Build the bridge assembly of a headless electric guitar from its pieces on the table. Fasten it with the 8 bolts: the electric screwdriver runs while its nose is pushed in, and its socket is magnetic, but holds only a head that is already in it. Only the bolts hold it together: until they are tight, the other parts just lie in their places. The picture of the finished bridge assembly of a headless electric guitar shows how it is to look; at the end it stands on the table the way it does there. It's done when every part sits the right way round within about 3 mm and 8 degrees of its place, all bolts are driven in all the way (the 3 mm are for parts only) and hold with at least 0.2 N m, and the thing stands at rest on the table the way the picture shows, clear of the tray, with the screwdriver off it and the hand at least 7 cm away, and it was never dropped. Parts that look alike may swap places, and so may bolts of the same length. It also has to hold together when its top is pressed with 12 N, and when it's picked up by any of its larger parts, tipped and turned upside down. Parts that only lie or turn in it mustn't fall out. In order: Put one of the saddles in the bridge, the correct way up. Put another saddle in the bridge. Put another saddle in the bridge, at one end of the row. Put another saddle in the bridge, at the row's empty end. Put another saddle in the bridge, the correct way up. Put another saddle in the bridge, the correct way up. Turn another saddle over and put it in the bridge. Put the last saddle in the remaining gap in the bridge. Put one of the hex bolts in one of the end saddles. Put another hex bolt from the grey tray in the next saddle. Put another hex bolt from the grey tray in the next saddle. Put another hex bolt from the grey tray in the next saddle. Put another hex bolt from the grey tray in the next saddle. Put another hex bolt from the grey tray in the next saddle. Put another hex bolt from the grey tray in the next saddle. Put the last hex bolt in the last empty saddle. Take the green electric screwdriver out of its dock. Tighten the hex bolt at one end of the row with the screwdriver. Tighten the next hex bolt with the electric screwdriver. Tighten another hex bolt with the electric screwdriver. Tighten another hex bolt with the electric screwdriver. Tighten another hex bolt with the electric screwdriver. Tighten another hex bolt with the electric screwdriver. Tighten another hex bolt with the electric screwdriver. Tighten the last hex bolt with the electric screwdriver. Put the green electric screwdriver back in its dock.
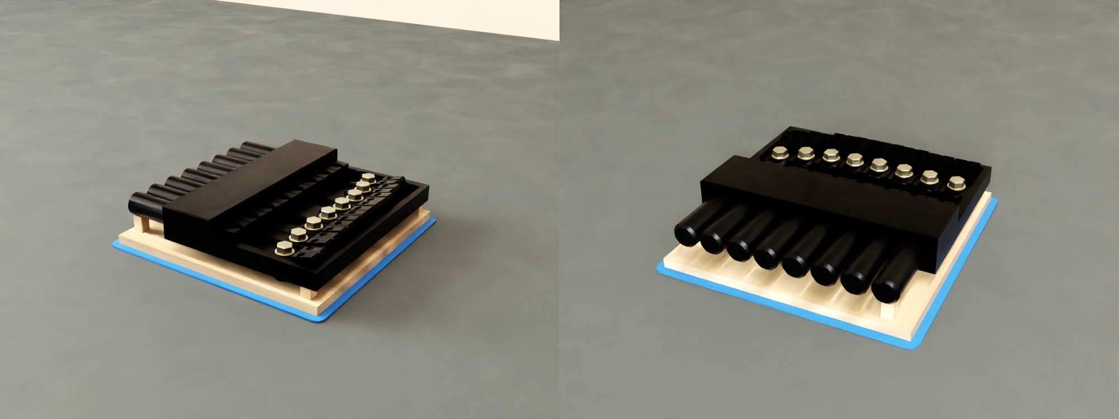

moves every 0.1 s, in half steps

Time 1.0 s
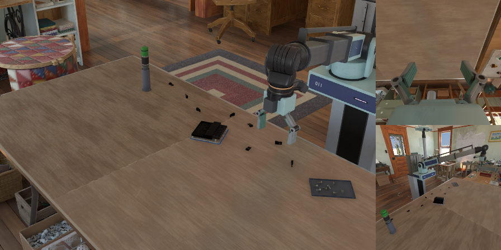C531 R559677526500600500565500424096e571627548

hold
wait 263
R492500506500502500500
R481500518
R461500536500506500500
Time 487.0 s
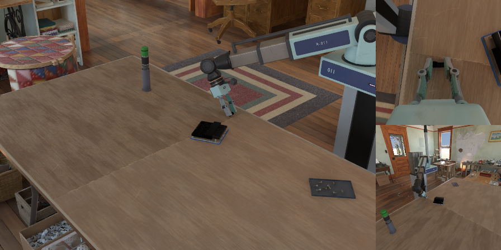C531 R544760713543583465437500422027e543705729

R495502503479498475500
R495502503484500480500
R498502502489500485500
R498502502494500490500
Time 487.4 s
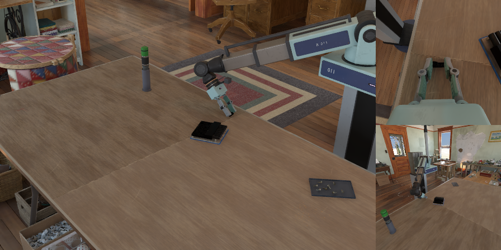C531 R544760714554572457437500422027e536711733

R500500500497500495514
R500500500498500498508
hold
hold
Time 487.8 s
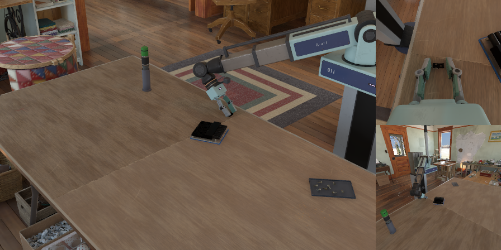C531 R544760714555571456437501422035e535712734

hold
hold
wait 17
R500496500
R500482500500498502500
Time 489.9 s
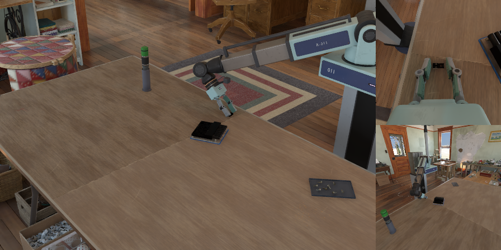C531 R544760714555571456437501422035e535712734

R500472500500488508500
R500470500498470518500
R500476498498452528500
R500482498496438536500
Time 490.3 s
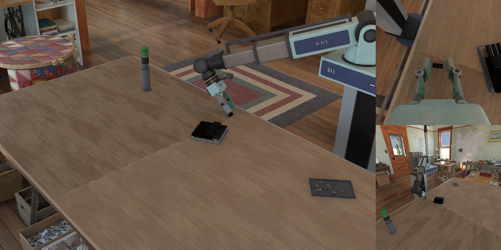C531 R543755714554577465453493412035e536706730

R502486500496430542487
R502492500496424544500
R503496503496424544500
R502498502496424544500
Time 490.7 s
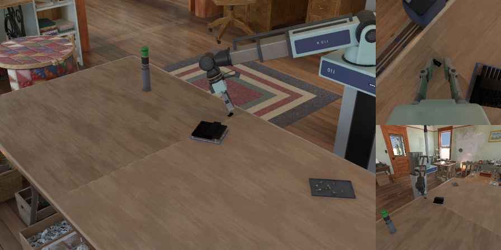C531 R544754714544589485498484401022e542698721

R503498503496424546500
R504500501496422546500
R506502501496424546500
R505506503496426544500
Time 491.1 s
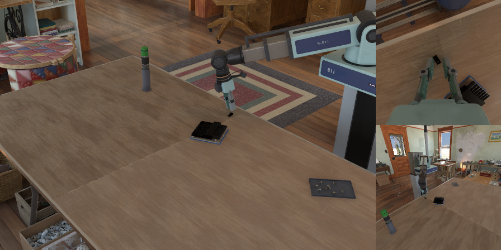C531 R544754714522597497545487412022e554693714

R503510503496430542500
R503512503496438536500
R502516502498452528500
R502520502498470518500
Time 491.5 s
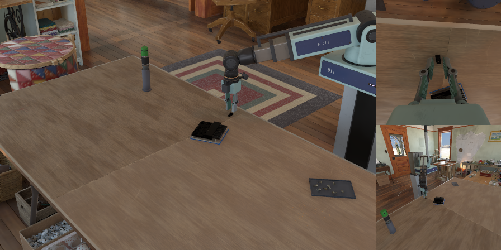C531 R545756715503600500574498433022e566692713

R502522500500484510500
hold
R500508500
R500502500
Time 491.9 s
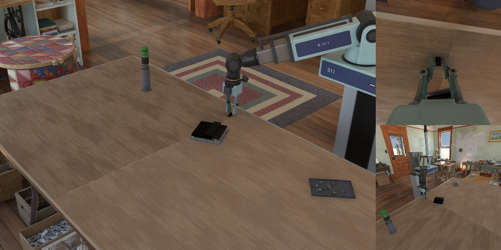C531 R545759715500600500577500436022e569694713

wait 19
R500502500
R500506500500498500500
R498508500
R498510500
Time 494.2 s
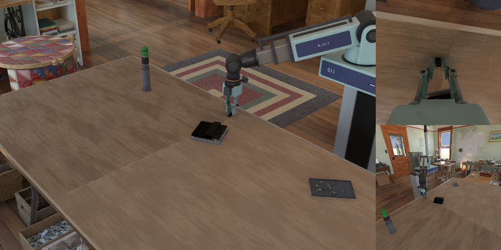C531 R545760715500600500577500437022e569695713

R500508500
R500506500
R500504500
R500502500500500500487
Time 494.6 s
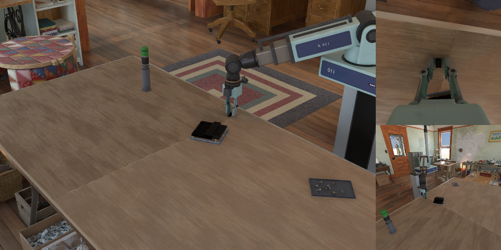C531 R545761715500600500577500437022e569696713

hold
hold
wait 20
R500498500
R500484500500498500500
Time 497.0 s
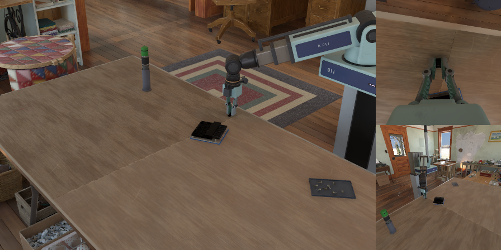C531 R545761715500600500577500437012e569696713

R497468497500492500500
R485450486502474498500
R471440473504452499500
R457444462507432497500
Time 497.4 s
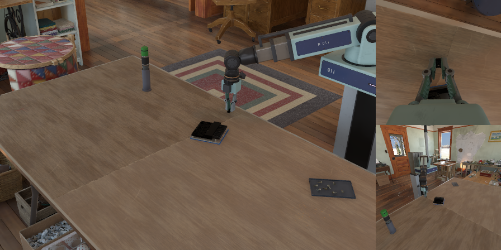C531 R543754713500600501585500447012e567690711

R451456456507420497500
R447468453507414497500
R446478451509412498500
R446484449508412500500
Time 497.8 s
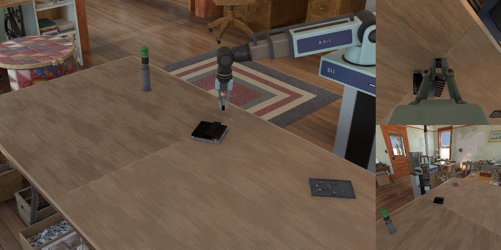C531 R534747705500600506600500493012e558685702

R448490449508412502500
R448496451508414502500
R448500451507412504500
R445502453507412506500
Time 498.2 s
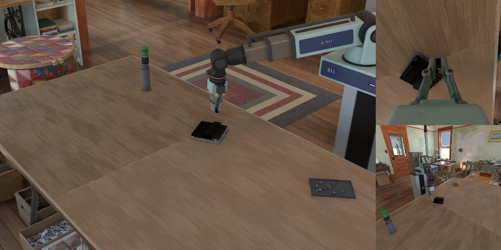C531 R526746698497599509593500537012e552685693

R447506453507412506500
R449510455506416508500
R453516456505422507500
R461522462503434507500
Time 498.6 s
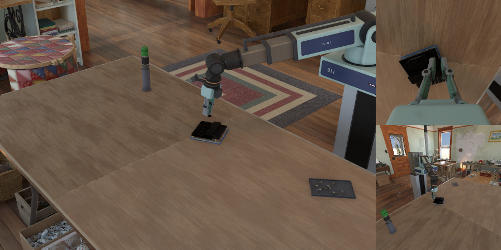C531 R516747689487599509558500581012e548686687

R470528471503448505500
R481532483502466502500
R490530491
hold
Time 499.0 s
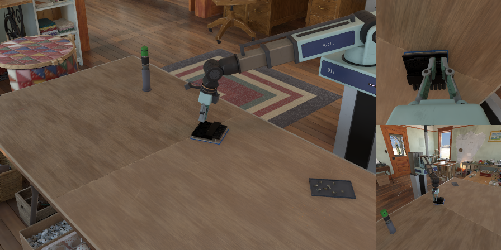C531 R512752685484598507537500593012e546691685

hold
hold
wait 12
R500502500
hold
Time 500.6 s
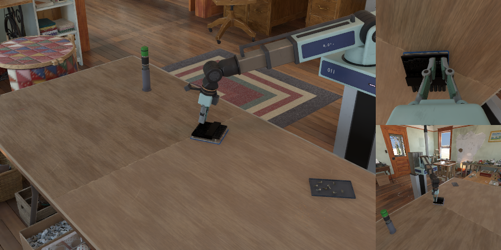C531 R512754685484598507537500593012e545692685

hold
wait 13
R502500500498500502500
hold
R502502500
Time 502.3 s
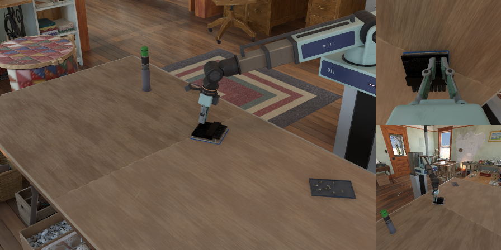C531 R512754685483598506537501593012e546692685

hold
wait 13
R500502500
R500504500
R500506500
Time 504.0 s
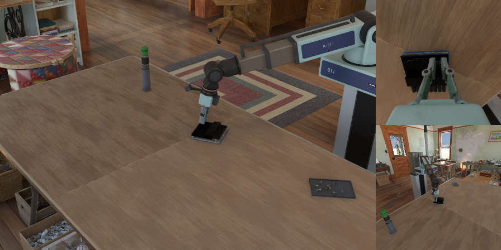C531 R512754685483598506537501593012e546692685

R500506500
hold
R500504500
hold
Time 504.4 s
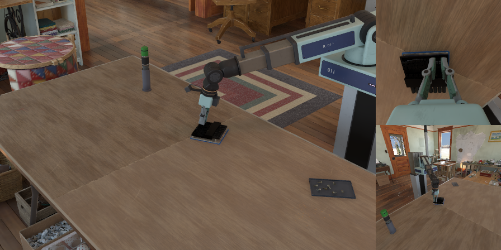C531 R512755685483598506537501593012e546693685

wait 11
R500500500500500500514
R500500500500500500504
hold
hold
hold
hold
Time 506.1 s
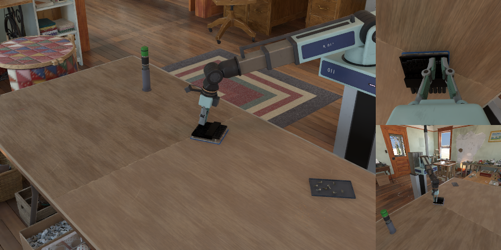C531 R512755685483598506537501593017e546693685

hold
hold
hold
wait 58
R503490497
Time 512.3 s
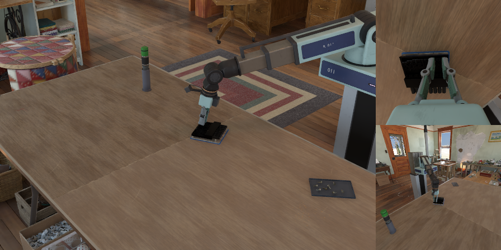C531 R512755685483598506537501593016e546693685

R509476490500502500500
R531466470498508498500
R560468446498516498500
R583474425499522496500
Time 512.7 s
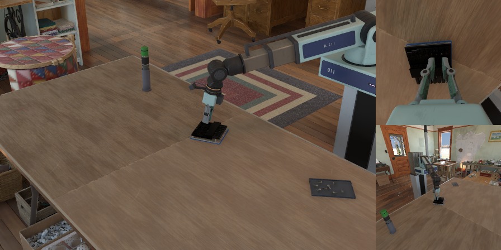C531 R519750679484599506542501591016e550689682

R594480411499524496497
R597486407497526495500
R599490406497526495500
R599494406497528495500
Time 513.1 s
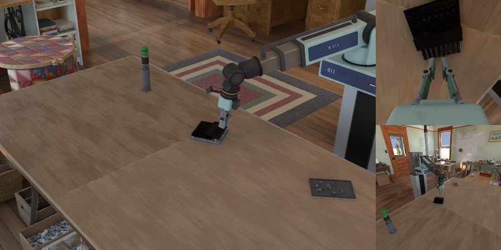C531 R535748663487599507555501583013e564686669

R601496406497528495500
R601496406497528495500
R601496406495526495500
R601498406495526495500
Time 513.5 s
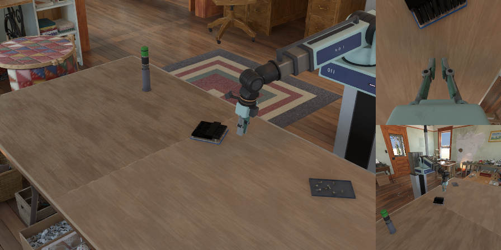C531 R552747647491599507568501573013e577685656

R602498404495526495500
R602500404495526495500
R602502404495526495500
R601506406495528495500
